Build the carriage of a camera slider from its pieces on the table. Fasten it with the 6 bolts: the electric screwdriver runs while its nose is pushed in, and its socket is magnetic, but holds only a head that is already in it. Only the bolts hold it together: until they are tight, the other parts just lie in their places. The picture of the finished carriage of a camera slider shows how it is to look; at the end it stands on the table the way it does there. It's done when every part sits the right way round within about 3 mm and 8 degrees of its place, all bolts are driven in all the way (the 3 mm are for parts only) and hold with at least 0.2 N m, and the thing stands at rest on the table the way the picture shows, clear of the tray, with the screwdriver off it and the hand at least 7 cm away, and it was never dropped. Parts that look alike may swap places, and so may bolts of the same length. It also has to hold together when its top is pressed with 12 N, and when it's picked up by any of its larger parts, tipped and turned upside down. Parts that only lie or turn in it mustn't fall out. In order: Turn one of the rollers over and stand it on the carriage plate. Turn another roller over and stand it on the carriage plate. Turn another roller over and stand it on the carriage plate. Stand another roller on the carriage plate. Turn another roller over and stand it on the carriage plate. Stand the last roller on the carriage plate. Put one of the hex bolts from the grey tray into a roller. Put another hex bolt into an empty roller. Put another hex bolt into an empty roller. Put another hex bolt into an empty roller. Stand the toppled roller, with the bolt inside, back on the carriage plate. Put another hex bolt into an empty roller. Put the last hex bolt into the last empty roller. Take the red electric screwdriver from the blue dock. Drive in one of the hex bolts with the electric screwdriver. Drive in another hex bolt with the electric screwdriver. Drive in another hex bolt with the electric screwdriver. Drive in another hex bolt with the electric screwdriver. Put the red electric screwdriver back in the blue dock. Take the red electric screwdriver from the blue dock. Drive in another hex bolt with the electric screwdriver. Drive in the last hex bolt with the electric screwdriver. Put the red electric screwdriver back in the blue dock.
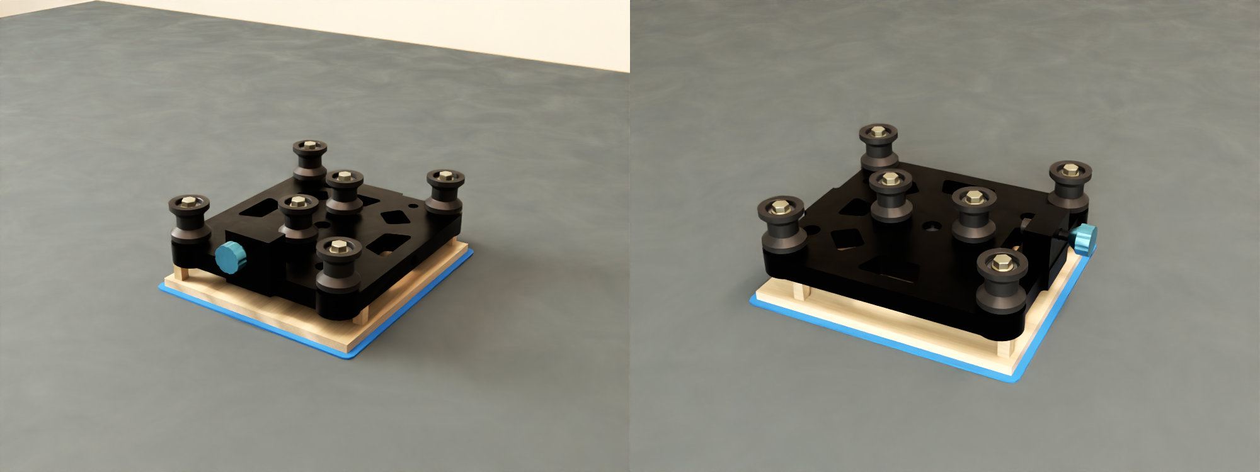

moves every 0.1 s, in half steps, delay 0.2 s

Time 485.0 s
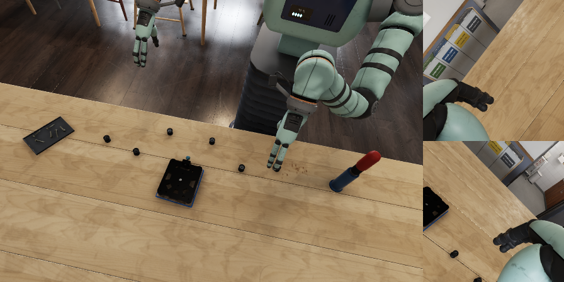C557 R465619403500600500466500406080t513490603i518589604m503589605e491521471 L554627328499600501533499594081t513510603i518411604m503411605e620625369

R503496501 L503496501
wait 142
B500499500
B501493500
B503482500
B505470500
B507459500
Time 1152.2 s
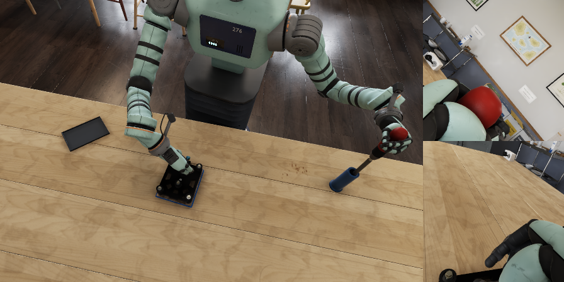C557 R497672337536590525555501416007t514524603i514552604m505537559e450662410 L621618329417486447446497584000t512462601i518461604m504463601e637667431

Rm500501503 L444482500500510500500e500502476
Rm500500502 L432490499500512500500
Rm500500502 L426494498500514500500t508475486
L424496498500514498500
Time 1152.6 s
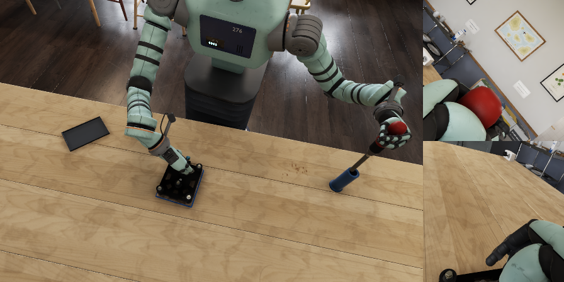C557 R497672337536590525555501416013t513521605i513557606m506537560e450662410 L613612328414485451451496587000t512462601i518461604m504463601e639665427

L424498496500514498500i497528480
L424498496500514500500e483510459
L424498496500514500500
L424496496500516498500
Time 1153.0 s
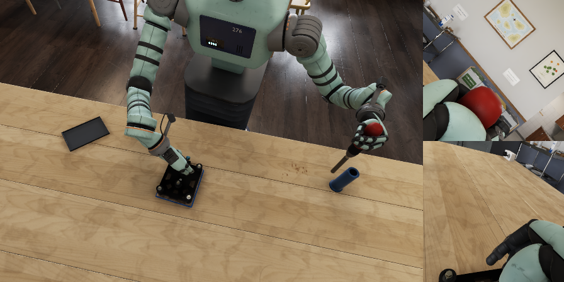C557 R497672337536590525555501416014t513520605i513558606m506537562e450662410 L596612327410485460460496592000t512462601i518461604m504463601e638666421

L424498498502516498500
L424498498502514498500e473510456
L424498500500514498500
L422498500500514498500
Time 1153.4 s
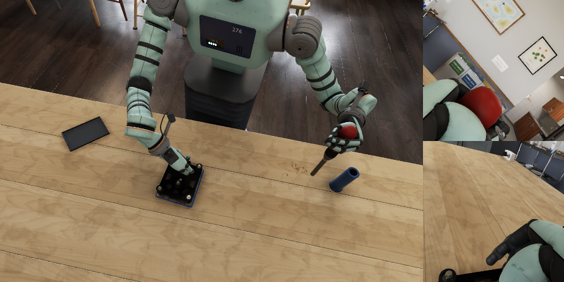C557 R497672337536590525555501416014t513520605i513558606m506537562e450662410 L579613326406485470471496596000t512462601i518461604m504463601e634668412

L424500502500512500500
L425500504500512500500
L423500508500514498500
L423500510500512498500
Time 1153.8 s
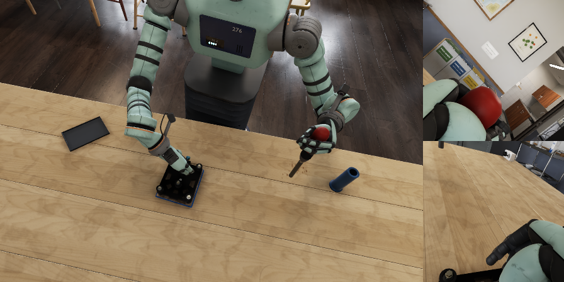C557 R497672337536590525555501416014t513520605i513558606m506537562e450661411 L563613326403485480480496598000t512462601i518461604m504463601e626671403

L425502512500512498500
L425502514500512498500t508476486
L426502518500512498500e448516476
L428502522502512498500i497529479
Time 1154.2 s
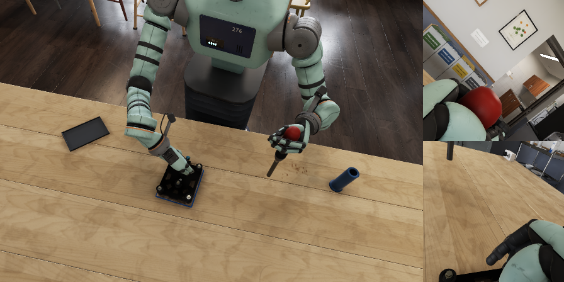C557 R497672337536590525555501416014t513520605i513558606m506537562e450661411 L548614327402485488488496599000t512462601i518461604m504463601e617673396

L428502524500510500500
L430502527500510500500
L430502527500510498500
L430502527500510498500t508476487
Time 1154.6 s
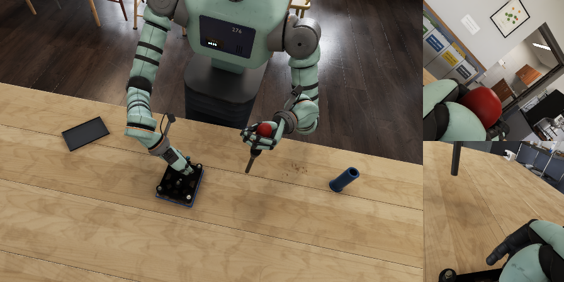C557 R497672337536590525555501416014t513520605i513558606m506537562e450662410 L530616331401485497498495600000t512462601i518461604m504463601e605677392

L430502529500510498500
L429502531500510498500
L431504531500510498500
L435502531500508500500
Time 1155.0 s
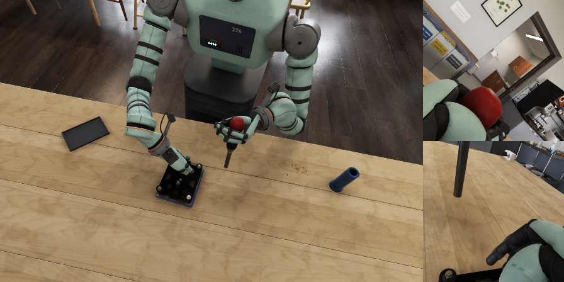C557 R497672337536590525555501416014t513520605i513558606m506537562e450662411 L514617337401485504505495600000t512462601i518461604m504463601e594679391

L444506528500508500500e468502499
L456512523e493498491
L473518514500504498500
L487522507
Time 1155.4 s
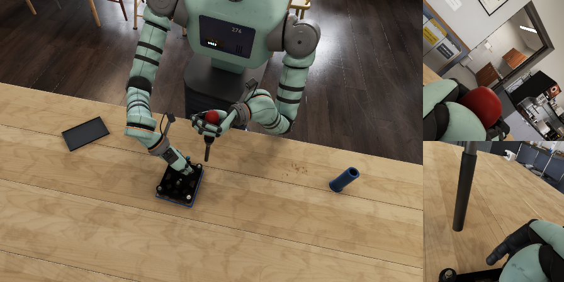C557 R497672337536590525555501416014t513520605i513558606m506537562e450662410 L500619343402484511512495599000t512462601i518461604m504463601e584680392

L496520504t509476487i497529478
L500518502
L500512502
L500504502
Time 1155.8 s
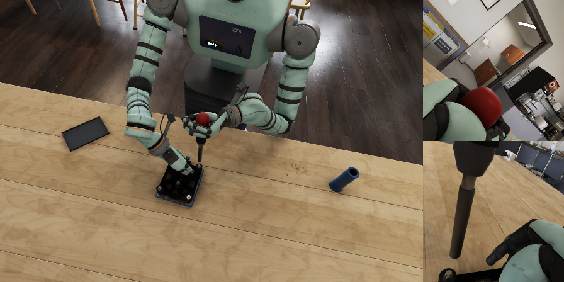C557 R497672337536590525555501416014t513520605i513558606m506537562e450662410 L496624345402485512513494599000t512462601i518461604m504463601e585681393

hold
L502498502
hold
hold
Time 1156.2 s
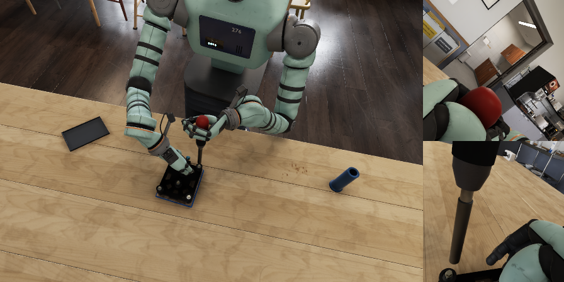C557 R497672337536590525555501416014t513520605i513558606m506537562e450662410 L496626345402485512513494599000t512462601i518461603m504463601e586681394

hold
hold
Li497529478
hold
hold
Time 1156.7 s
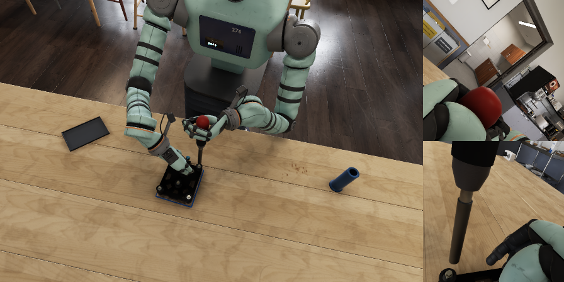C557 R497672337536590525555501416014t513520605i513558606m506537562e450662410 L496627345402485512513494599000t512462601i518462603m504463601e586681394

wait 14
Li497530477
hold
hold
hold
hold
hold
hold
hold
hold
hold
hold
L500496504
R504502504 L500498504
R506508506 L500500504
R511516511e497504508 L500504506
R519526514e491506511 L499506508
R521534516 L499506508
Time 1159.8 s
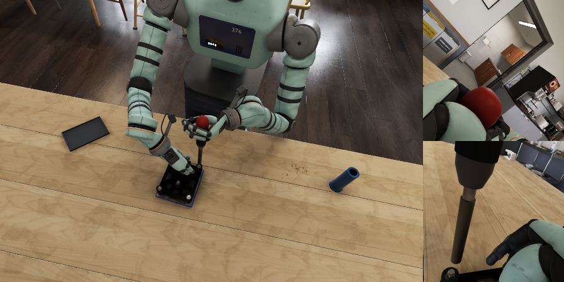C557 R498673338536590525555501416014t513520605i513558606m506537562e450663411 L496627345402485512513494599000t512462601i518462603m504463601e586681395

R519534516 L500502506
R519530516 L500498504
R519526516e501510512 Lt510476487
R515518513
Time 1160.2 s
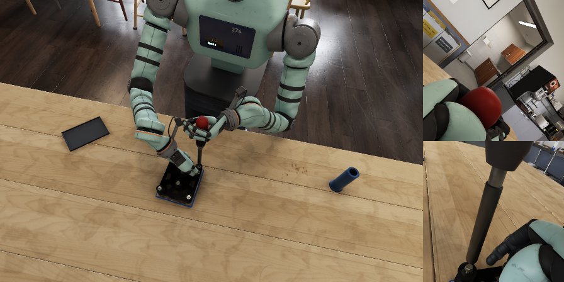C557 R501680340536590525555501416014t513520605i513558606m506537562e450665414 L496629346402485512513494599000t512462601i518462603m504463601e587682397

R509512509e492500503
R508508507
R504502504
hold
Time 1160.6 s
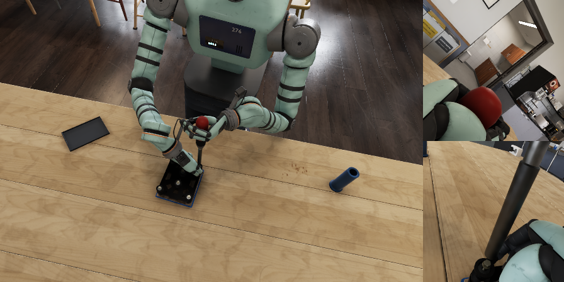C557 R505686343536590525555501416014t513520605i513558606m506537562e449667416 L496629346402485512513494599000t512462601i518461603m504463601e587682397

hold
Rt500506500i500494500
hold
Rt500506500i500493500
Rt500506500i501493500
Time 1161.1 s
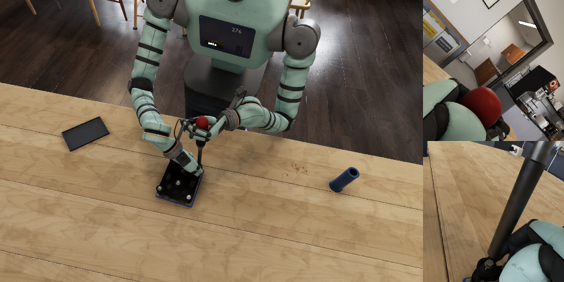C557 R505686343536590525555501416010t513523605i513555606m506537562e449667417 L496629346402485512513494599000t512462601i518461603m504463601e587682397

Rt500502499i500497499
Rt500505498i501494498
Rt500508497i501492497m500500498
Ri501493498m500500497
